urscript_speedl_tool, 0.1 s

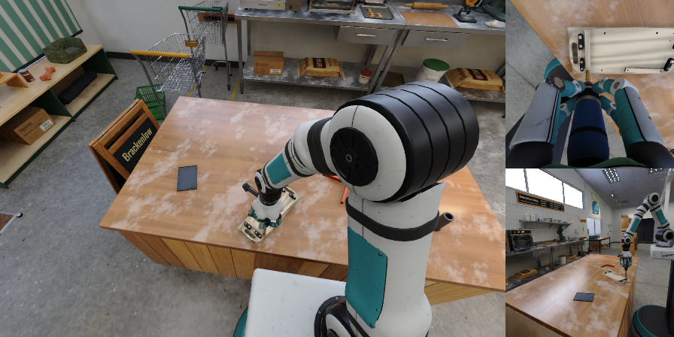R 52 749 355, 1 100 -2, 100 -1 -10, 28, tips 0 -26 145, 21 -8 145, 12 15 146, -12 17 146, -23 -8 146. Base. Camera 900, 0 78 62, 100 0 0

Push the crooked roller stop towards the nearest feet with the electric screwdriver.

speedl(in_tool([0.081, 0.015, 0.011, 0.12, -0.56, 0.00]), a=5)
rq_move(234)
set_thumb([0.000, 0.000, 0.000])
set_index([0.000, 0.000, 0.000])
set_middle([0.000, 0.000, 0.000])
set_ring([0.000, 0.000, 0.000])
set_little([0.000, 0.000, 0.000])
set_base([0.000, 0.000, 0.00])
